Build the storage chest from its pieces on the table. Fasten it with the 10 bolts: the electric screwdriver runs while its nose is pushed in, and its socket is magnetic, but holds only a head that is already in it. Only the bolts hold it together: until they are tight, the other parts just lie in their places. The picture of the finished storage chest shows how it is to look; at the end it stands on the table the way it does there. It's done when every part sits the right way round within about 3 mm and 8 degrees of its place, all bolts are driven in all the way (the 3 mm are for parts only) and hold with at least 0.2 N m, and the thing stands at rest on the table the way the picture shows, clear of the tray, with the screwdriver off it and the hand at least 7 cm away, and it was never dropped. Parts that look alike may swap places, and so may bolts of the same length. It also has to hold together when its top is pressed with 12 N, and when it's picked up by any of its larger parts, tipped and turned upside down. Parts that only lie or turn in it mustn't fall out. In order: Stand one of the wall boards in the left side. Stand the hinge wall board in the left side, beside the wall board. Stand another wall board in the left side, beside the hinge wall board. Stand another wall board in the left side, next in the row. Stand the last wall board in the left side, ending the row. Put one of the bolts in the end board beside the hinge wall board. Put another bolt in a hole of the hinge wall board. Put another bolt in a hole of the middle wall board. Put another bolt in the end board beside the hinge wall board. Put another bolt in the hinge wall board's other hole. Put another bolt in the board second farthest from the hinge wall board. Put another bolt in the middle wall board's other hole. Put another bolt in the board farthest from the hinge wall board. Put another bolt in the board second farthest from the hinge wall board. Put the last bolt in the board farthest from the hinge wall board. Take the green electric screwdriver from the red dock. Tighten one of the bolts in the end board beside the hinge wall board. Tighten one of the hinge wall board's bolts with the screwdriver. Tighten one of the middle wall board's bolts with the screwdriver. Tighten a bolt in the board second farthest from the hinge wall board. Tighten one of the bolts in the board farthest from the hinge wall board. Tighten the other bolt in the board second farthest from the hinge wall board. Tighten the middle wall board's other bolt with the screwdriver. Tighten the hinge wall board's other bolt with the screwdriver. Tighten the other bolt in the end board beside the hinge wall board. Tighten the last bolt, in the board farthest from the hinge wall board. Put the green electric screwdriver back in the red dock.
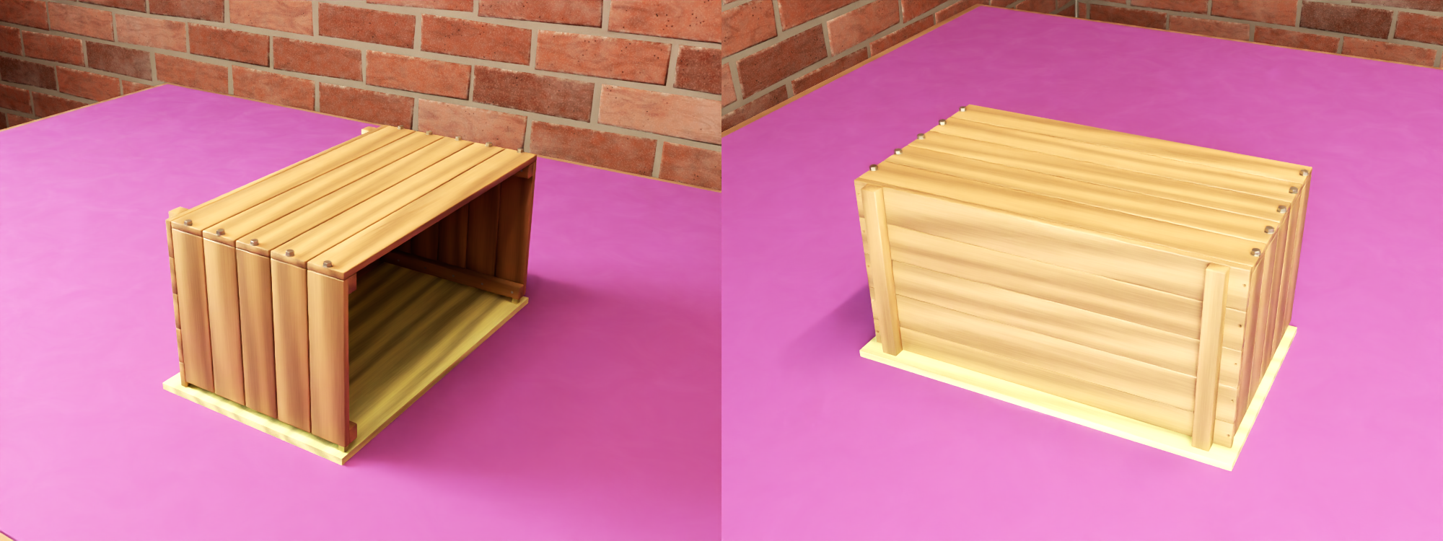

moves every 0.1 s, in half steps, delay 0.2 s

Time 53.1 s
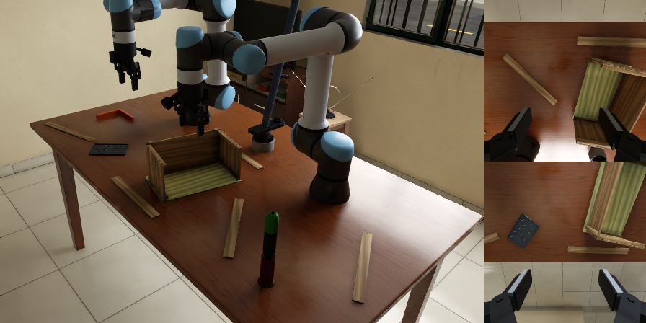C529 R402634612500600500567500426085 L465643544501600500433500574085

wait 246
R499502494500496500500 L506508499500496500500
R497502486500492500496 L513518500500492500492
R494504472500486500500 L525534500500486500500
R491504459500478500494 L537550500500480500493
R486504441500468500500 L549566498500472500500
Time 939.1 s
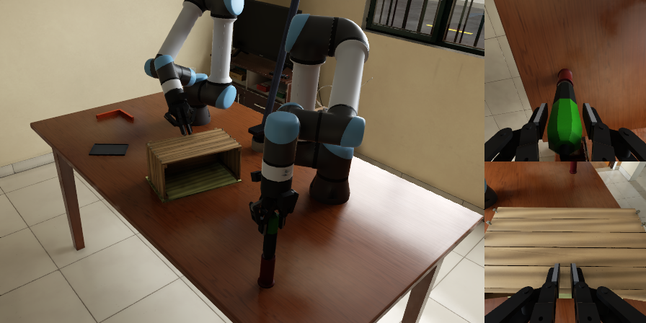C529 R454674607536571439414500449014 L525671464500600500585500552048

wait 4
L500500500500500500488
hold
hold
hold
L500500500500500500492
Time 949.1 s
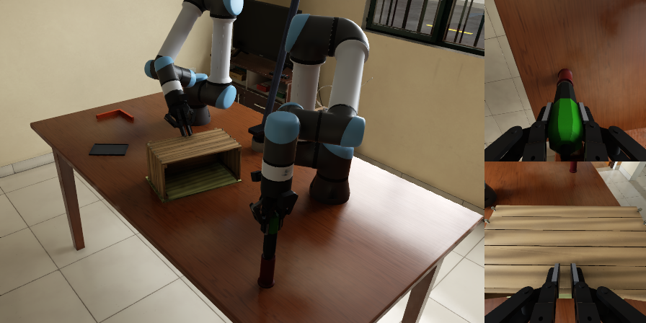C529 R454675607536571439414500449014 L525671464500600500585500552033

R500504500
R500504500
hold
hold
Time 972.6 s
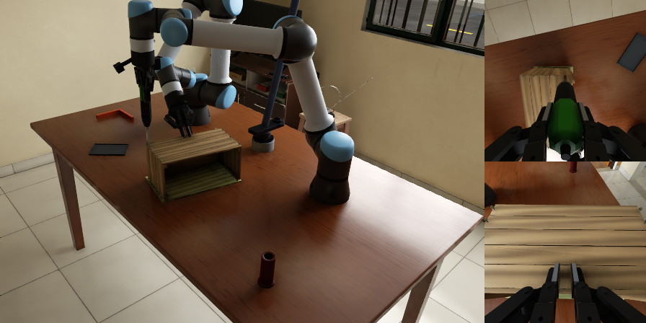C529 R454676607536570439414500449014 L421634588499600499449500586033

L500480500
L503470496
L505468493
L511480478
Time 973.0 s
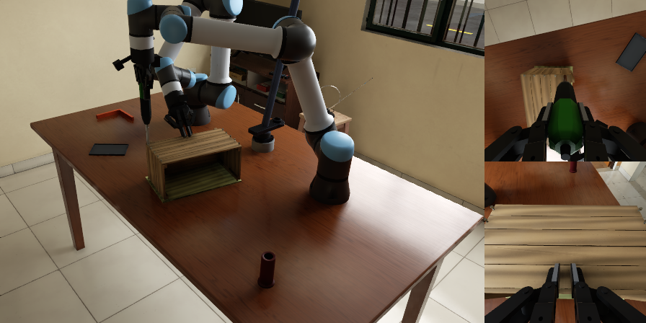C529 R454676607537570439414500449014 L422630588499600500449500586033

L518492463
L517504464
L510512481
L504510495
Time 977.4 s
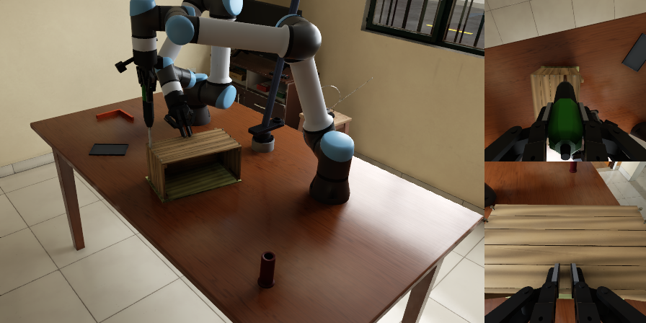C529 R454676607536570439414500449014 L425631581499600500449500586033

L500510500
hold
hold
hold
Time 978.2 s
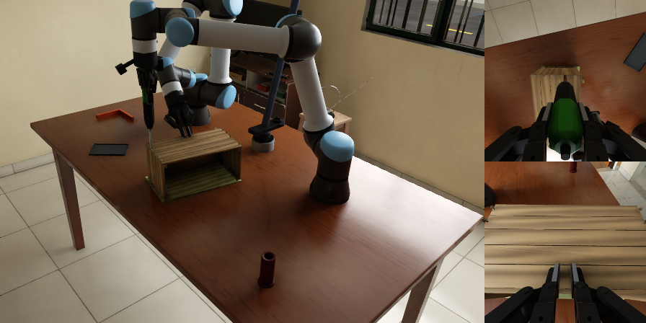C529 R454676607536570439414500449014 L425632581500600499449500586033

hold
L498508501
hold
hold
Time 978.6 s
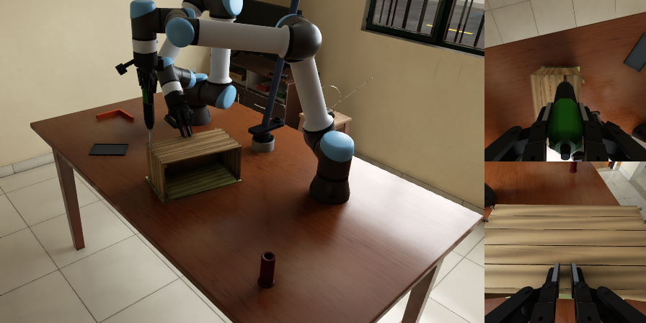C529 R454676607536570439414500449014 L425633581500600499449500586033

L500508500
hold
hold
hold
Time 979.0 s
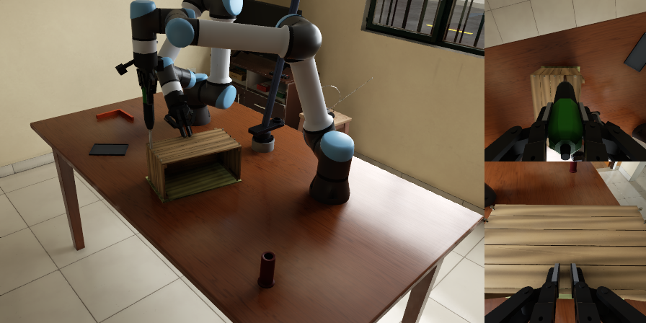C529 R454676607536570439414500449014 L425633581500600499449500586033

L498510501
hold
hold
hold
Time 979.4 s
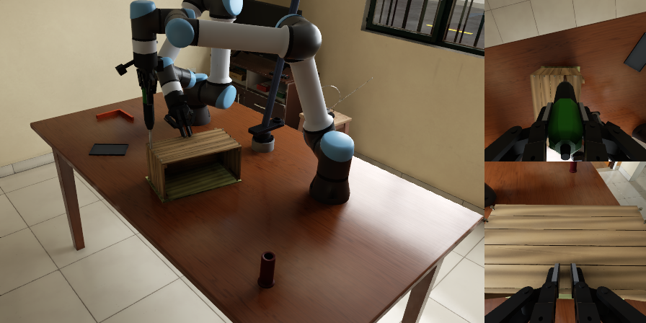C529 R454676607536570439414500449014 L425633581500600499449501586033

hold
hold
hold
hold
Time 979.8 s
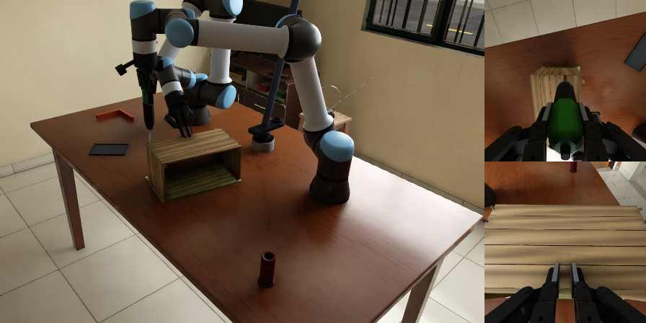C529 R454676607536570439414500449014 L425633581500600499449501586033

hold
L500508500
L500510500
hold
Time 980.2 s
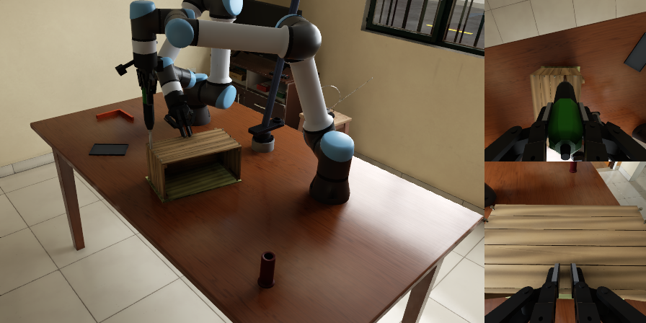C529 R454676607536570439414500449014 L425633581500600499449501586033

hold
hold
hold
hold
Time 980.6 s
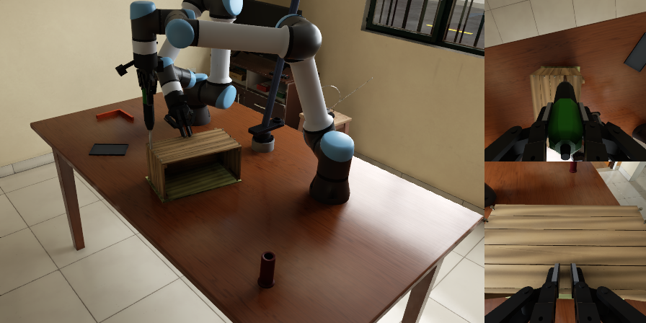C529 R454676607536570439414500449014 L425633581500600499449500586033

hold
hold
hold
hold
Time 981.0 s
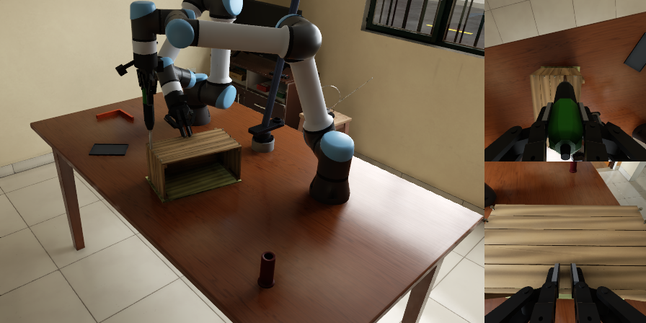C529 R454676607536570439414500449014 L425633581500600499449500586033

hold
hold
hold
hold
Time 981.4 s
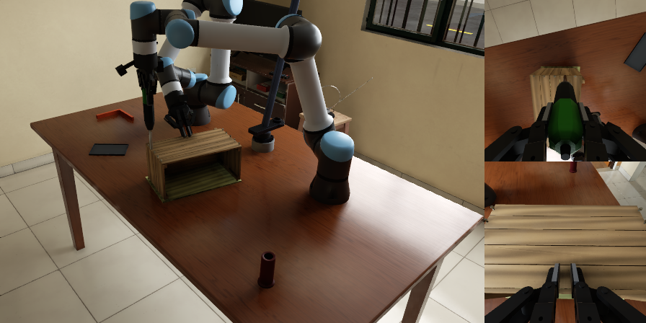C529 R454676607536570439414500449014 L425633581500600499449500586033

L498508501
hold
hold
L500508500
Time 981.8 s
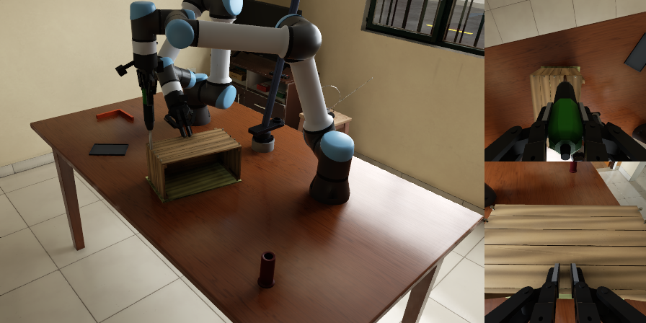C529 R454676607536570439414500449014 L425634581500600499449501586033

hold
hold
hold
hold
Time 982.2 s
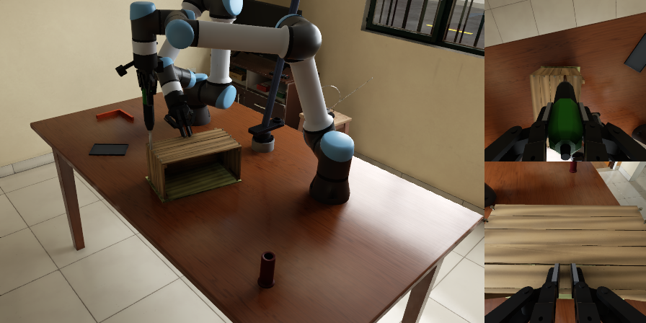C529 R454676607536570439414500449014 L425634581500600499449500586033

L500510500
hold
hold
L498508501
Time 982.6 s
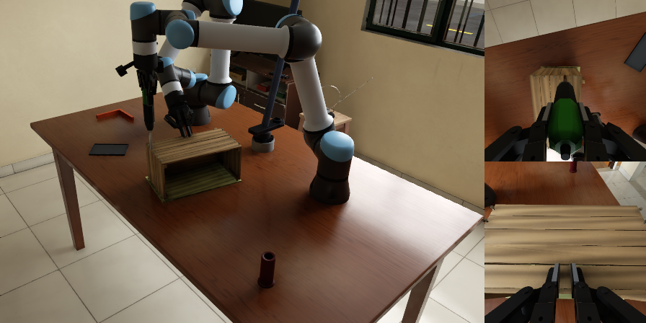C529 R454676607536570439414500449014 L425634581499600499449500586033

hold
hold
L500506500
L500500500
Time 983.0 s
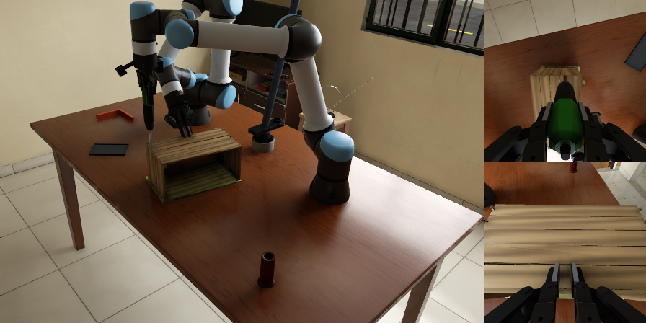C529 R454676607536570439414500449014 L425634581500600499449500586033

L498492501
L498486501
L501478502
L501468502
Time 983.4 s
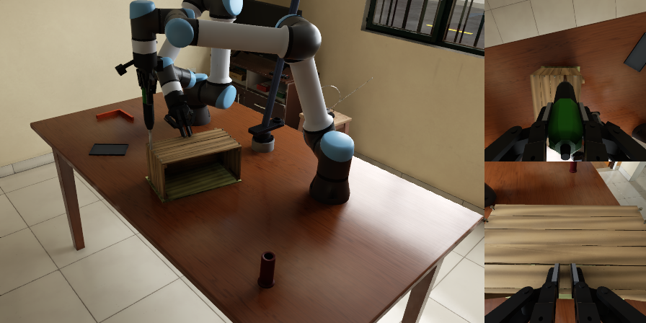C529 R454676607536570439414500449014 L425633581500600499449501586033

L503472494
L509482484
L515488473
L518496467
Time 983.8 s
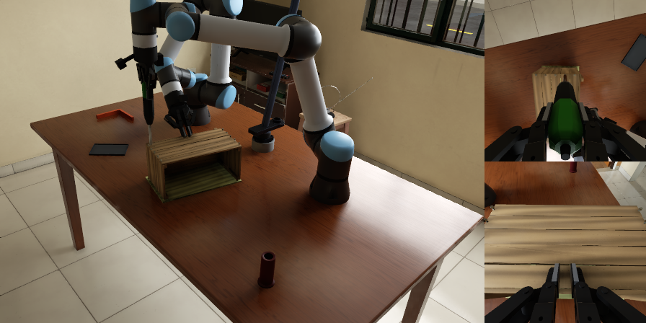C529 R454676607536570439414500449014 L426627579499600500449500586033

L516504471
L512508484
L504508495
L502504499
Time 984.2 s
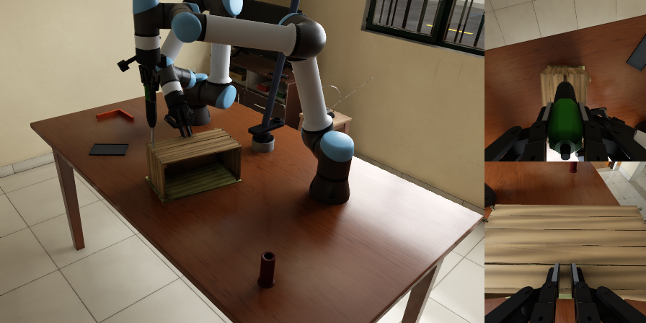C529 R454676607537570439414500449014 L429628574499600500449499586033

hold
hold
hold
hold
hold
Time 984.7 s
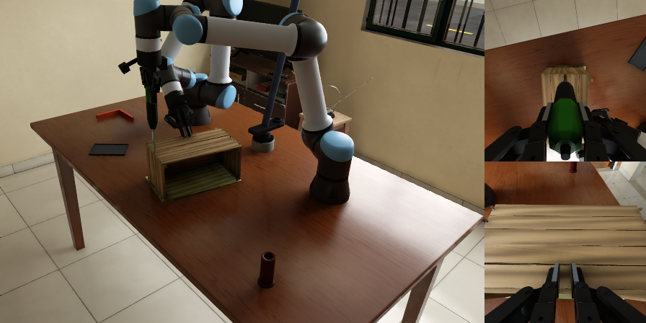C529 R454676607536570439414500449014 L430629574499600500449500586033

hold
hold
hold
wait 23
L500498500
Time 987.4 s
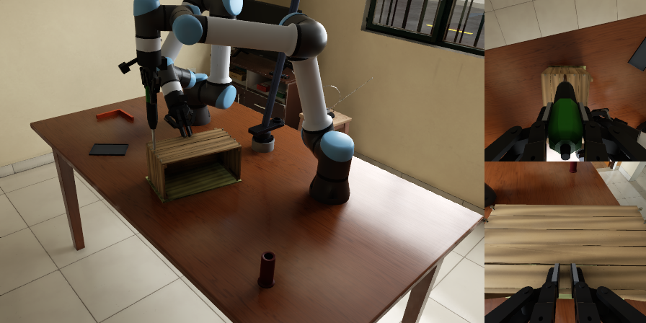C529 R454676607536570439414500449014 L430629574499600500449500586033

L499502498
L497508499
L497510499
L500510500
L500508500
L500510500
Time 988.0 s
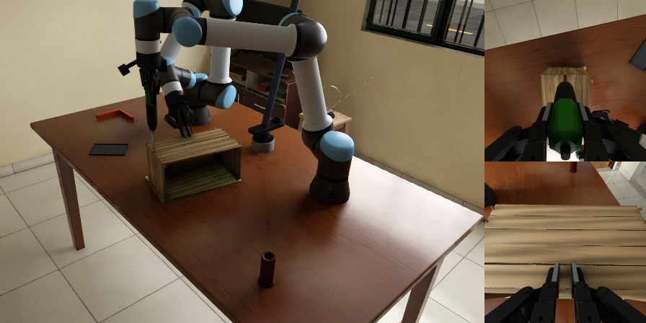C529 R454676607536570439414500449014 L429631574499600500449500586033

hold
hold
L499506498
L499508498
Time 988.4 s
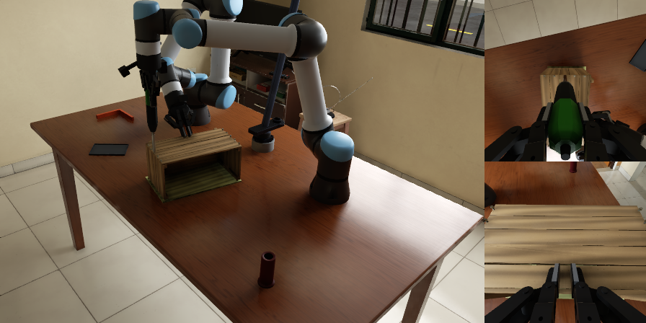C529 R454676607536570439414500449014 L429632574499600500449500586033

hold
hold
hold
L500506500
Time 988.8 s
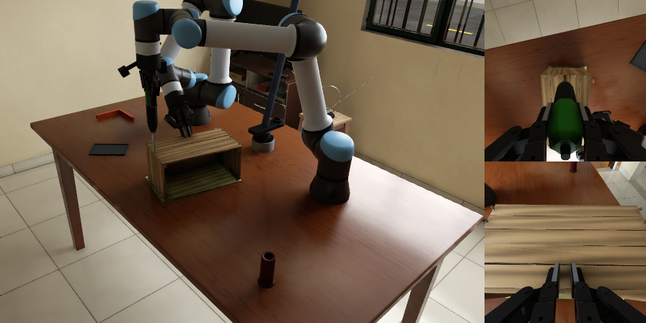C529 R454676607536570439414500449014 L429632574500600500449500586033

L500508500
hold
hold
hold
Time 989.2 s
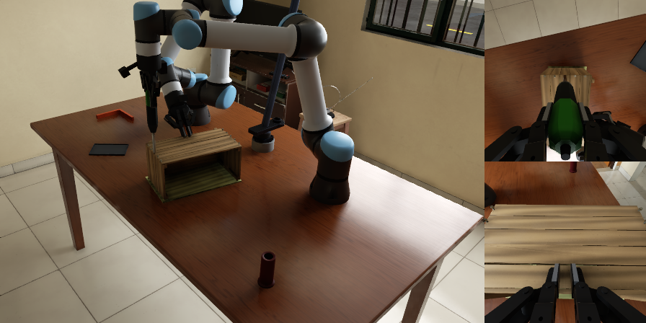C529 R454676607536570439414500449014 L429632574500600500449500586033

L500508500
hold
hold
L498508501
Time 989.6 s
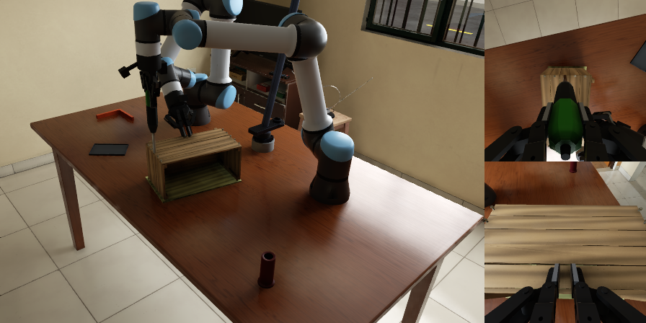C529 R454676607536570439414500449014 L430633574499600500449500586033

hold
hold
hold
L500508500
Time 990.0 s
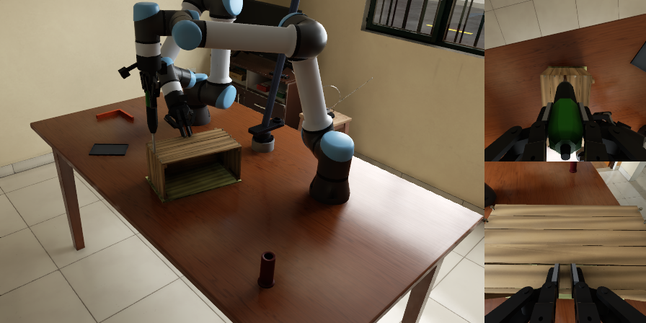C529 R454676607536570439414500449014 L429633574500600500449500586033

hold
hold
hold
L500508500
